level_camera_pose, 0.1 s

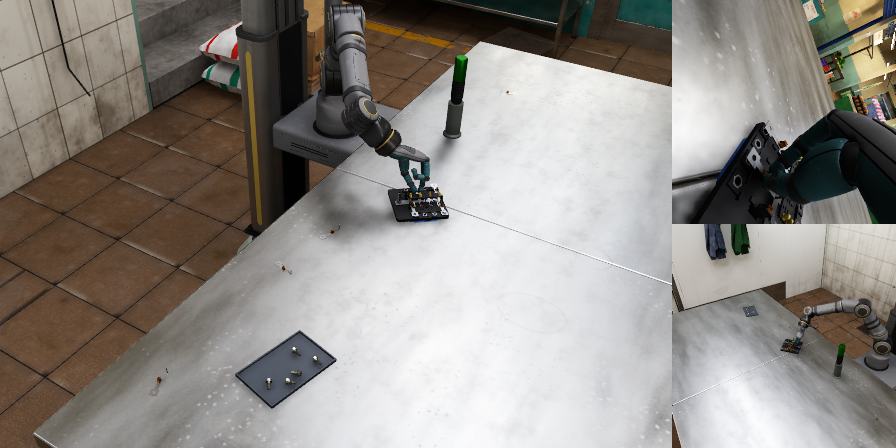R 193 918 1330, 16 95 -28, 99 -14 10, 0, tips 13 34 104, 14 47 106, 5 37 56. Base. Camera 949, 1 61 79, 100 -1 0
R548730583516595472599486510000t500500500i500500500m500500500 B500500500

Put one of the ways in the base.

R548730582515594470599487511000t500505499i501495498
